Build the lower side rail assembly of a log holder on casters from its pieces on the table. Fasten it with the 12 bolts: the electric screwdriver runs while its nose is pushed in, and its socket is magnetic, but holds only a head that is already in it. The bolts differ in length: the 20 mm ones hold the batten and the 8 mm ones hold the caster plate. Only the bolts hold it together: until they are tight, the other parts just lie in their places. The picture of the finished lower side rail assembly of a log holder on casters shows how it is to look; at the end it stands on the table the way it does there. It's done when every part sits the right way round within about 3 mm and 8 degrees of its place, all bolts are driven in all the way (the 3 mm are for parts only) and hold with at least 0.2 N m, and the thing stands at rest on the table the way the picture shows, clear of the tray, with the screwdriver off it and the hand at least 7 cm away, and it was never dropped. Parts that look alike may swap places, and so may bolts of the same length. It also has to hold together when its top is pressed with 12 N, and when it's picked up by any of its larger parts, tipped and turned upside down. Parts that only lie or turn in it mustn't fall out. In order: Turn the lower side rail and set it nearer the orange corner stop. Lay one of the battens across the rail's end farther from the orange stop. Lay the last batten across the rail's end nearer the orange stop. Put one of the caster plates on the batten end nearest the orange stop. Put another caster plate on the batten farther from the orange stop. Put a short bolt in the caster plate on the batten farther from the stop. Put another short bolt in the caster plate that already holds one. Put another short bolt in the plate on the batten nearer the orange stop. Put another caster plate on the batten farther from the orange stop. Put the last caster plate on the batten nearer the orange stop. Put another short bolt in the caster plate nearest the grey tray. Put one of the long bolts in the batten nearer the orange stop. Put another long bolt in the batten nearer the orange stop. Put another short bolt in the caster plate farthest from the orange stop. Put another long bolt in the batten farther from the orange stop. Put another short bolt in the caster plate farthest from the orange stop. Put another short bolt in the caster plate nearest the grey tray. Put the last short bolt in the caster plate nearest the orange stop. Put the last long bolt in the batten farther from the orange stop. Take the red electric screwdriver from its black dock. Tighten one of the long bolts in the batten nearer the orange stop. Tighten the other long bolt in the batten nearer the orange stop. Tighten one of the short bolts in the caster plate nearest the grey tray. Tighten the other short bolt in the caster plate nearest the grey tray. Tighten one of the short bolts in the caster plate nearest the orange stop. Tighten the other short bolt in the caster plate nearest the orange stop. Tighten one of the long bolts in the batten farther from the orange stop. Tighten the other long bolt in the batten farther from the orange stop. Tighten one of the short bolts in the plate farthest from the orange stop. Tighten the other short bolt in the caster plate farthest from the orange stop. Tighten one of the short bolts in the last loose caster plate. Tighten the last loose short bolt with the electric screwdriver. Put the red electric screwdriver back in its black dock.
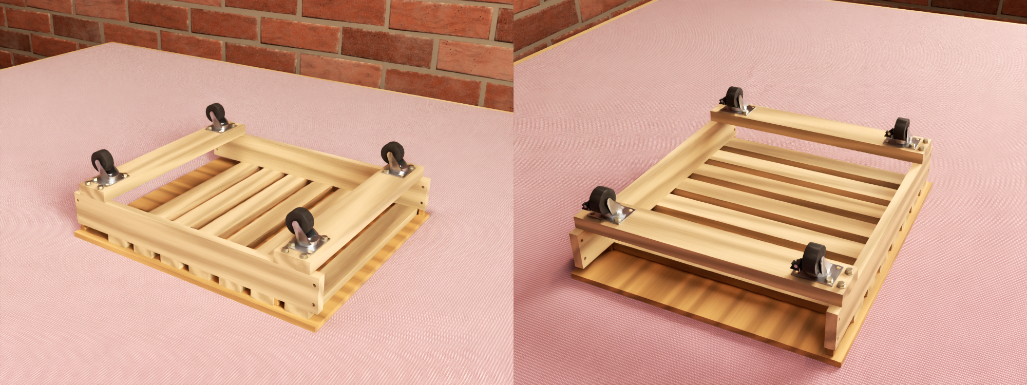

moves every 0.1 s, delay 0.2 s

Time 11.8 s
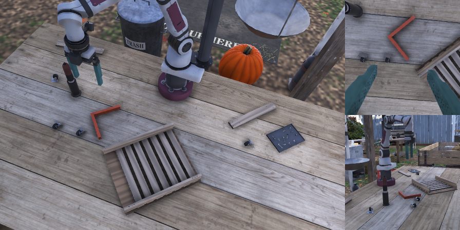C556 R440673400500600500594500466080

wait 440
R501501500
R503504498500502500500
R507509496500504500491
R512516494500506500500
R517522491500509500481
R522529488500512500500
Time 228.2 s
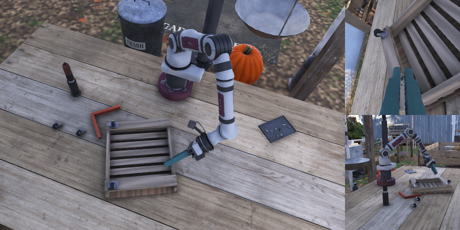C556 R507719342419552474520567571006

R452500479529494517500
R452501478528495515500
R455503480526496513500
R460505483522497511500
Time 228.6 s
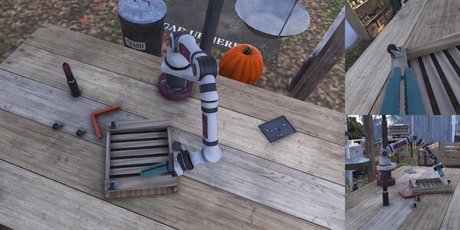C556 R486719333409538486500534594006

R468507488516497508500
R476508492511498505500
R484508495506499503500
R491506498
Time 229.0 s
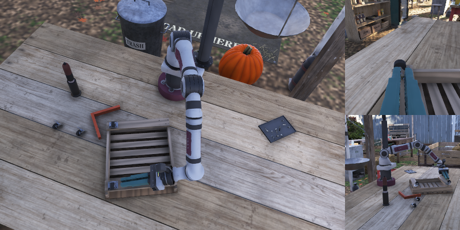C556 R470721326404527493494505600006

R496504499501499500500
hold
hold
hold
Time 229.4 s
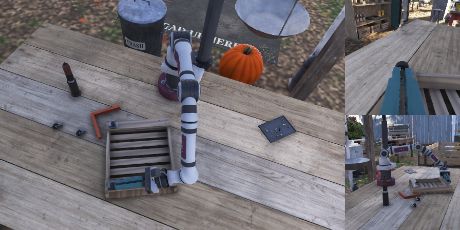C556 R466723325404526493493501600006

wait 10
R500502501
R499503501
R499503500
R498503500
R498503500
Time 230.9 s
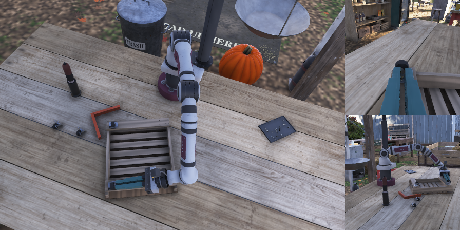C556 R466724325404526493493501600006

R499503500
hold
R500501500
hold
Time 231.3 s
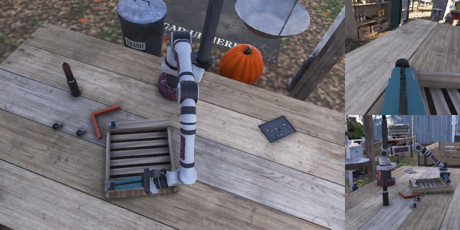C556 R466725325404526493493501600006

hold
hold
hold
hold
